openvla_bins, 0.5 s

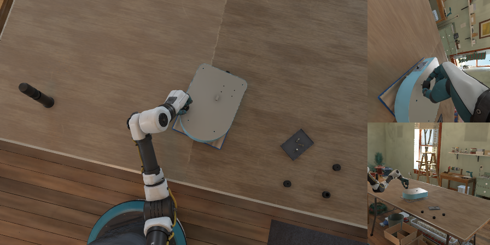R 3 -57 1170, 46 25 85, 16 -97 20, 8, tips 15 31 124, 16 64 125, 7 45 63, -11 43 55, -22 42 51. Base. Camera 1259, 0 -19 -98

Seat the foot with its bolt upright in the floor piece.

137 135 118 123 172 108 0 128 128 128 128 128 128 128 128 128 128 128 128 128 128 128 128 128 128
